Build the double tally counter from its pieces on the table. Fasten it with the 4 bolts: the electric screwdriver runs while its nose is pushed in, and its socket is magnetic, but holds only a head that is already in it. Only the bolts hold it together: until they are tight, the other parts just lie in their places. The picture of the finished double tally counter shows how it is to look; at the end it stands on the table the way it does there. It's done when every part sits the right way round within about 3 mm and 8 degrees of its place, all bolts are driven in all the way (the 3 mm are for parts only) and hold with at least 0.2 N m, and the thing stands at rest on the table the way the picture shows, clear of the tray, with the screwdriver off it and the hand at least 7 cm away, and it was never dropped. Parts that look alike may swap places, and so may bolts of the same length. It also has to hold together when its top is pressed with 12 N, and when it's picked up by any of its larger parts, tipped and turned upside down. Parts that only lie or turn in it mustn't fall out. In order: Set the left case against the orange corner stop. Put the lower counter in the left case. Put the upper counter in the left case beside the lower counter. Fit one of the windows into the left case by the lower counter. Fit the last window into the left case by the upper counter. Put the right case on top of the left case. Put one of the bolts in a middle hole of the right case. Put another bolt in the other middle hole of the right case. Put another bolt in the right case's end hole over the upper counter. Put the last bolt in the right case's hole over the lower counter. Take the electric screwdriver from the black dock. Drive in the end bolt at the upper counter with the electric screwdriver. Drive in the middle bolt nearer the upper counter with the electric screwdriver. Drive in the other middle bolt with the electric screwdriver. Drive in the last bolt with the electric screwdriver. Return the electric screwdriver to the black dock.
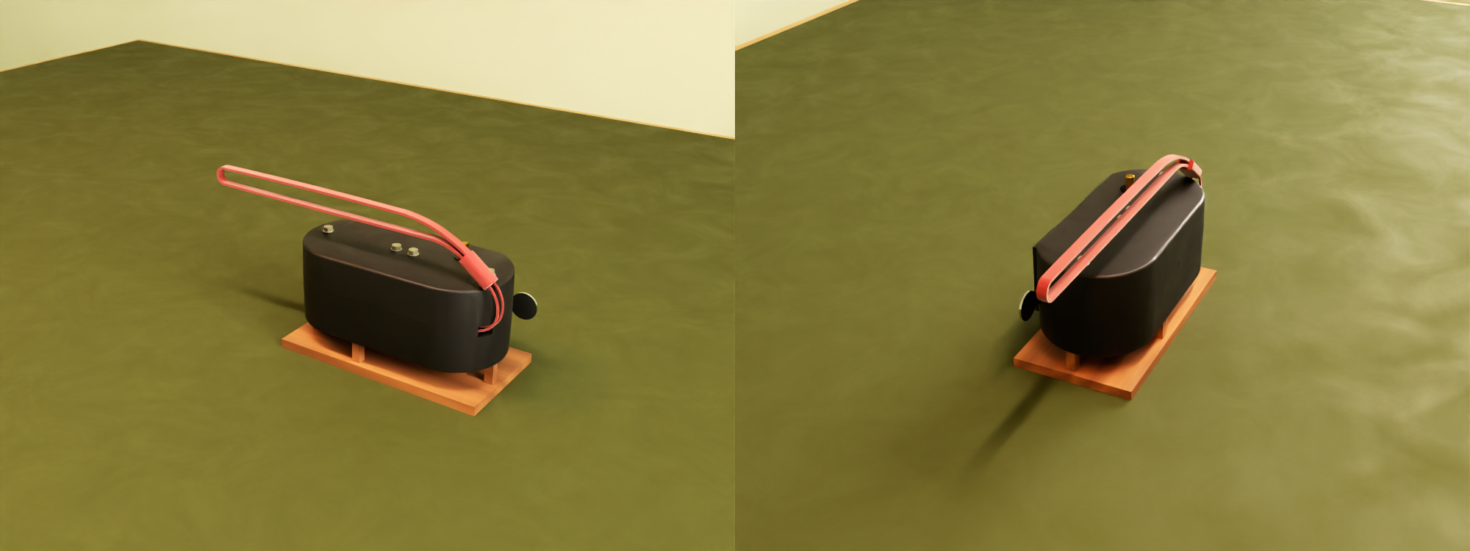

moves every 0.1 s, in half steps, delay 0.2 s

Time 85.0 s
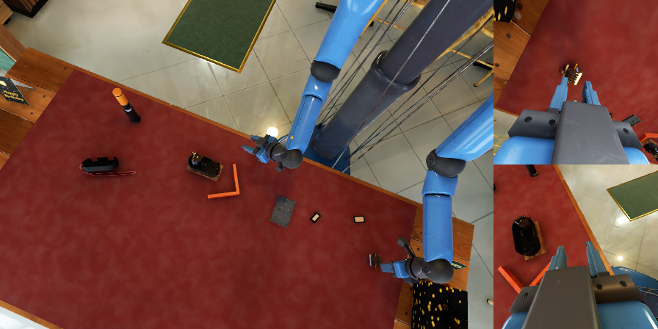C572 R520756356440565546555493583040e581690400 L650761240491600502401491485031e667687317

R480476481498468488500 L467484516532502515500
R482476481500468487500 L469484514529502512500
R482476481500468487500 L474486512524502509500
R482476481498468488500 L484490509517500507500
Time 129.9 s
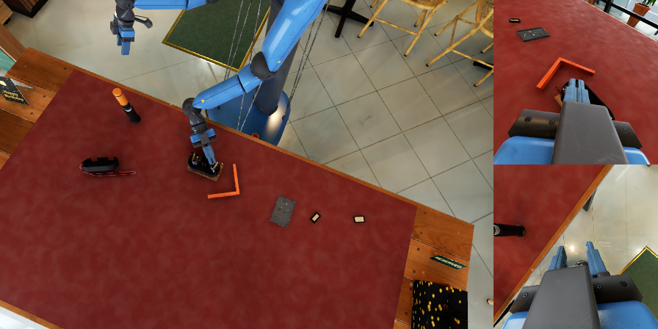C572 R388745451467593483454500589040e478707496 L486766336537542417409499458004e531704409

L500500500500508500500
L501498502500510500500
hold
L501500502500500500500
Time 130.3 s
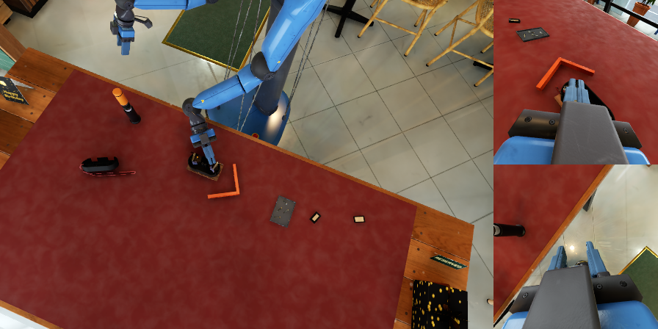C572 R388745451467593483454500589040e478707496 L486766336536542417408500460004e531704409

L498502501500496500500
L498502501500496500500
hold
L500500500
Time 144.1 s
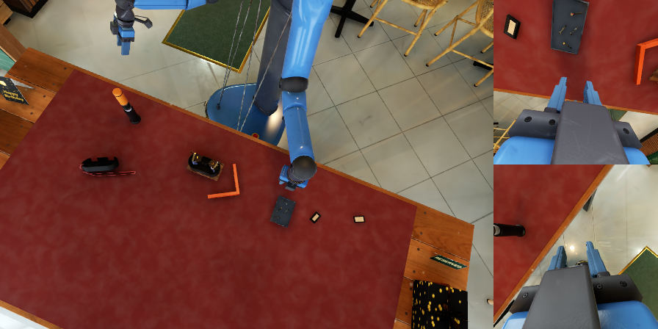C572 R388745451467593483454500589040e478707496 L560756315496600505406495535035e556704392

L562500467483518522500
L560500468479518520500
L557498467476516519500
L557500467473514517500
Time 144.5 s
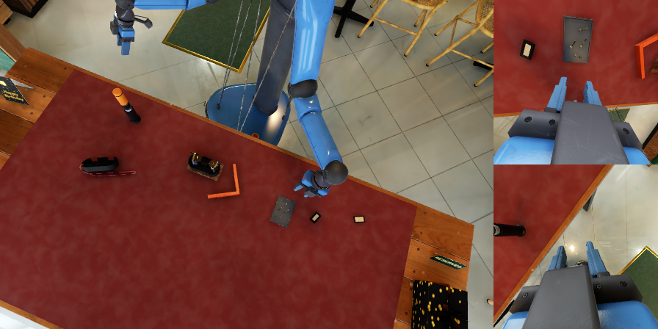C572 R388745451467593483454500589040e478707496 L574756307477597495414482548035e563702387

L556500466471514513500
L556502466470512512500
L556504466469512507500
L553504468469510503500
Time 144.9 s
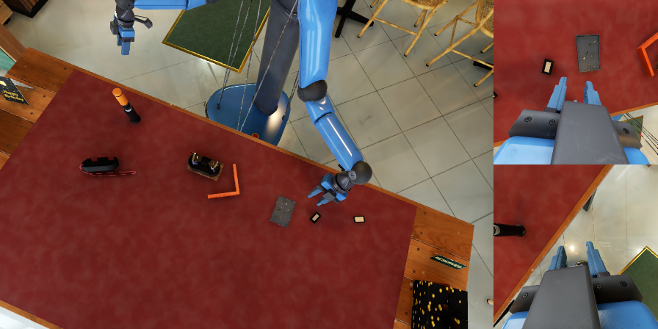C572 R388745451467593483454500589040e478707496 L586756299464591479423484561035e571700384

L549506470471508502500
L539504479477506500500
L525502487484504500500
L512502493
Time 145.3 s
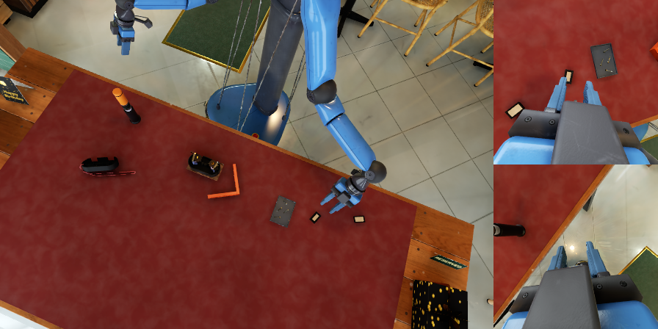C572 R388745451467593483454500589040e478707496 L598757292459583462428496569035e578697382

L503500498
hold
hold
hold
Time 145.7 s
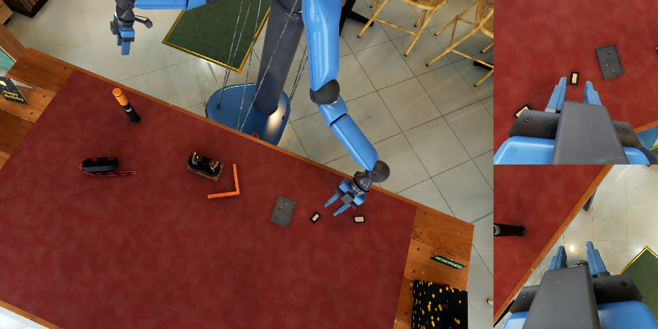C572 R388745451467593483454500589040e478707496 L600758291458581459429499570035e580696381

R500500500 L500502500
R500510500e500510500 L500510500e498512504
R500526500e500528500 L500526500e498530504
R500542500e500542500 L498542501e498544504
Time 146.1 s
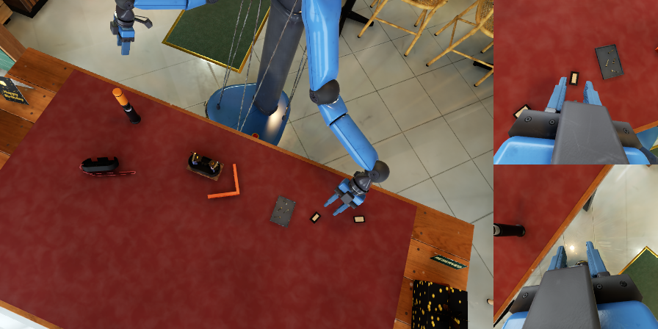C572 R388746451467593483454500589040e478707496 L600758291458581459429499570035e580696381

R500550500e500552500 L500550500e499552503
R500552500e500554500 L500552500e499556503
R500548500e500556500 L500548500e499556503
R501540502e500550500 L500540500500500500500e499552503
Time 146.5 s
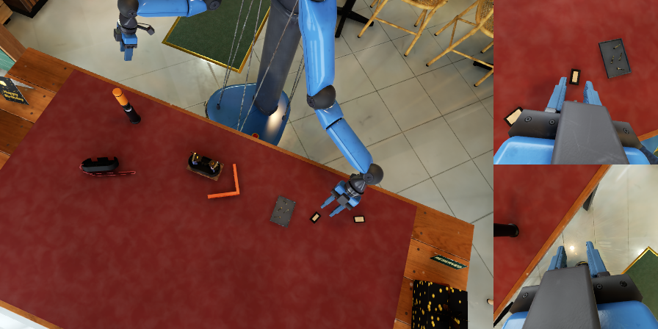C572 R388756451467593483454500589040e478715496 L600768291458581458429499570035e580704381

R501526502e499538498 L502526499e498540501
R500510500
L500500500
hold
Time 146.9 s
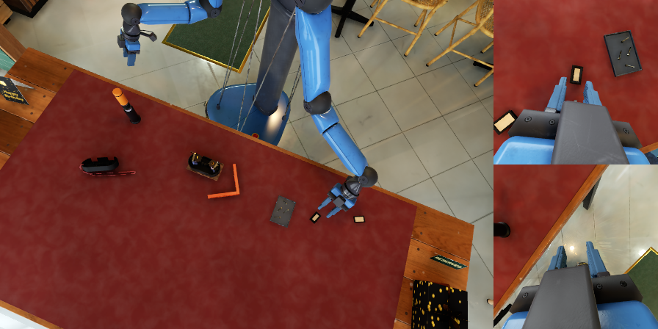C572 R389763451467593483454500589040e478725496 L600776291459581458429499570035e580714381

hold
hold
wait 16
L500502500
L497506499
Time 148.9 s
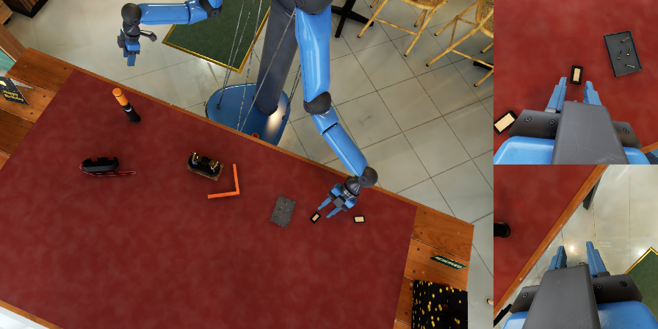C572 R388763451467593483454500589040e478725496 L600776291459581458429500570035e580714381

L492512498
L488520496
L486524492500498500500
L487522489
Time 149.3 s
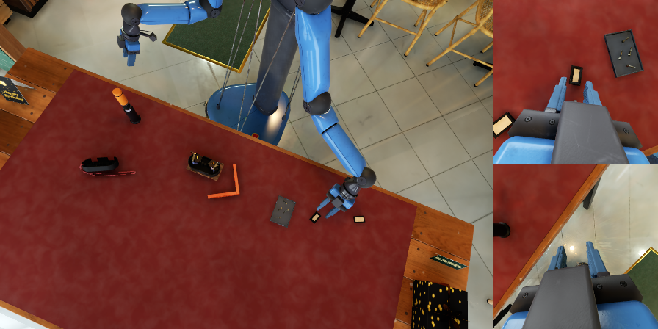C572 R388763451467593483454500589040e478725496 L599778291458581458429500570035e580714381

L489520490
L492516491
L494510494
L498506497
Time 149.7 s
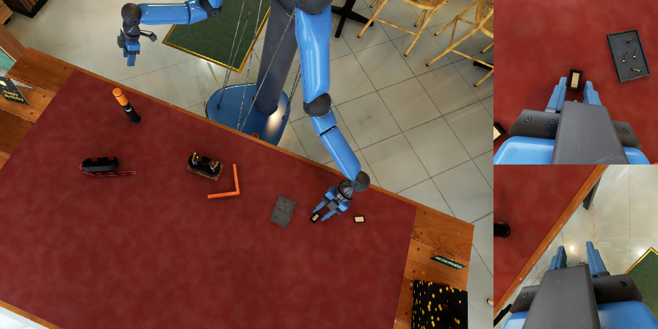C572 R388763451467593483454500589040e478725496 L596783289459581458428499570035e579713379

L499504498
hold
hold
L500500500502500499465
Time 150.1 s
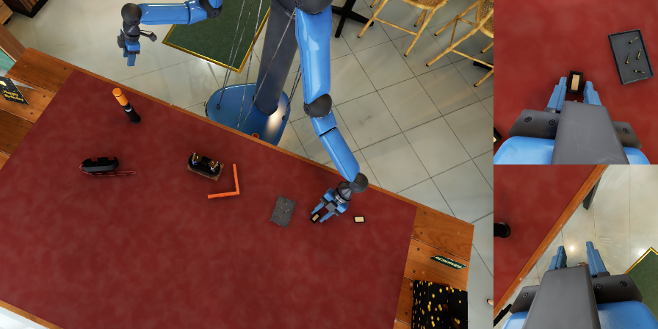C572 R388763451467593483454500589040e478725496 L595784288459581458428500570035e580713378

hold
hold
hold
hold
hold
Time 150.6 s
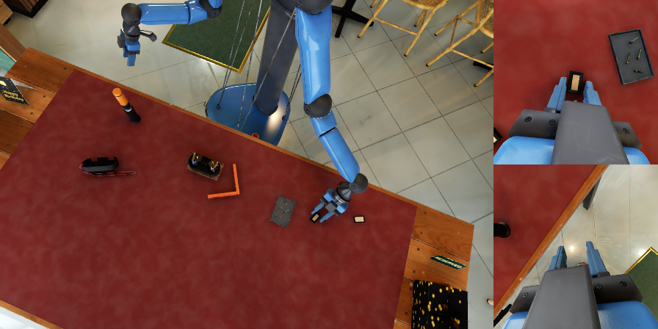C572 R388763451467593483454500589040e478725496 L595784288459581459428499570034e580712378

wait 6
L500498500
L503494501
L503486501
L500478500
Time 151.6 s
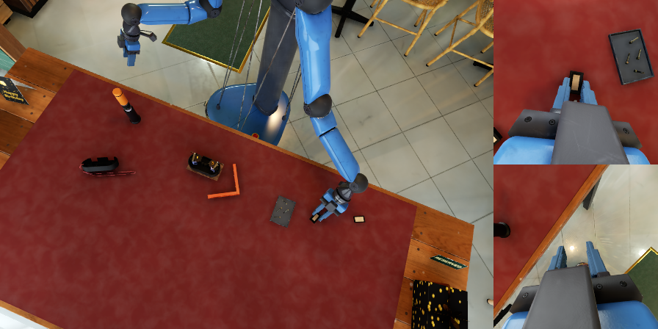C572 R388763451467593483454500589040e478725496 L595784288459581459428499570024e580713378

L498470501
L498464501
L498468501
L498478501
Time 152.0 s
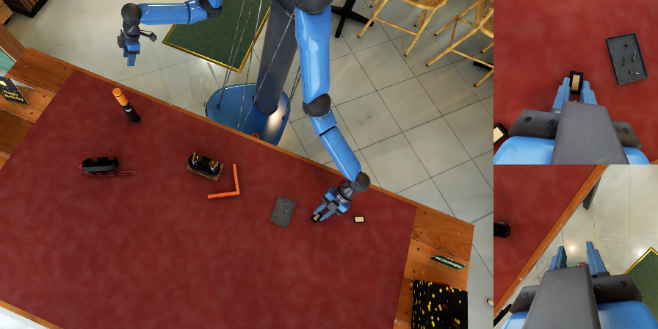C572 R388763451467593483454500589040e478725496 L595779288459581459428499570024e579713379

L499486498
hold
L500498500
hold
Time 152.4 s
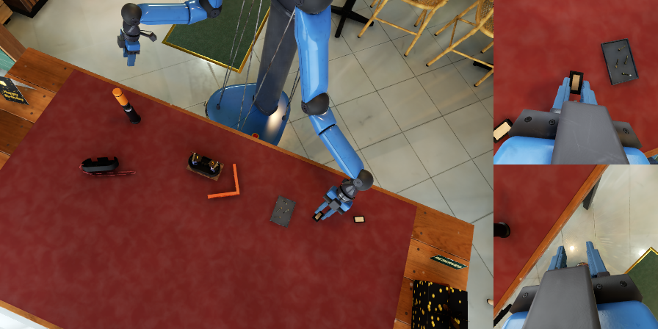C572 R388763451467593483454500589040e478725496 L595774288459582459428499570024e578714380

hold
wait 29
R500500500500500500504
R506500499498502497500 L490496504499500503500
R515498498496506493500 L478492511502500508500
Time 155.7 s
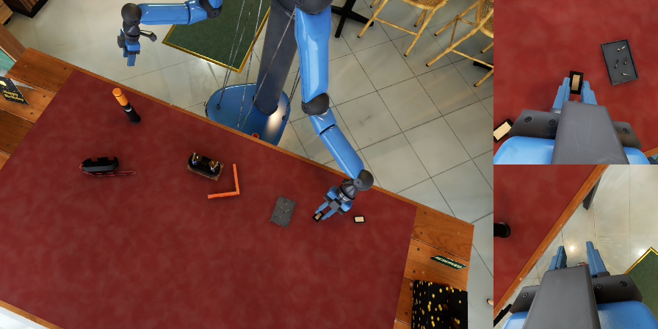C572 R388763451467593483454500589040e478725496 L595774288459581459428499570024e578714380

R532496495493512488500 L454486521504498514500
R546494491490516483509 L432480530508498521500
R550494486487520480500 L420476535510500524500
R547494481486522478504 L419476536511500526500
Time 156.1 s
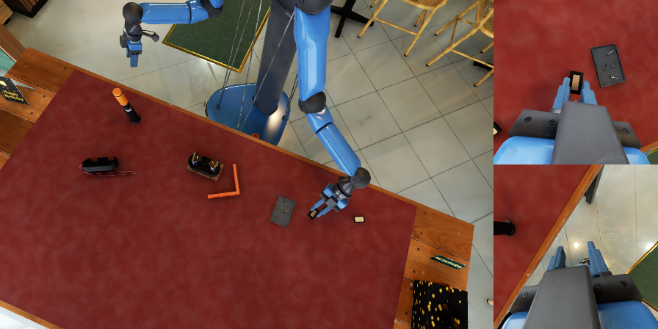C572 R394763450472594481460507592049e479725497 L588772291454579460428492569024e576716383

R544494476485522476500 L417476537514500527500
R542492472485522476504 L416476539516500526500
R539490472485520476500 L416474539516502526500
R538490470485520476504 L415474538517502525500
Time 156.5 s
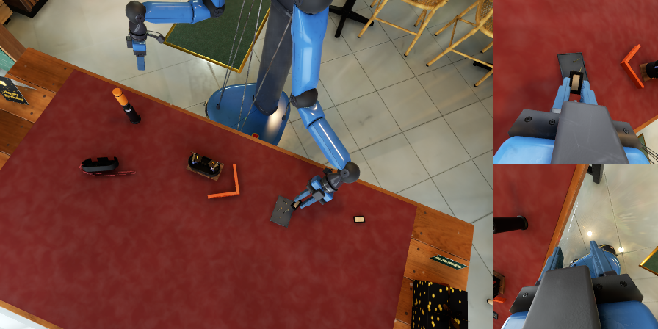C572 R404761445485595475479522595057e481725497 L570766299439572467431472567024e570720389

R535490469486522478500 L414472539520502525500
R534490467486522478504 L415472540522504524500
R533492466485522476500 L415474538522504521500
R529492463485520476504 L415476538522504521500
